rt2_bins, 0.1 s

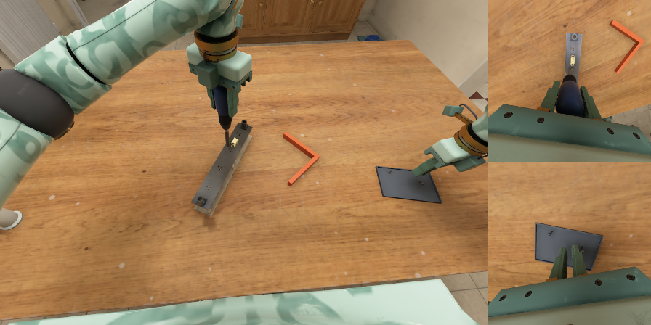R 403 -493 52, 4 8 -100, 18 -98 -7, 11. L 520 8 205, 0 0 -100, -61 -79 0, 37. Base. Camera 172 -6 515, 54 -5 -84, -8 -100 0

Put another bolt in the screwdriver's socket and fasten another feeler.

0 127 124 122 126 130 126 230 128 128 128 128 128 128 193 128 128 128
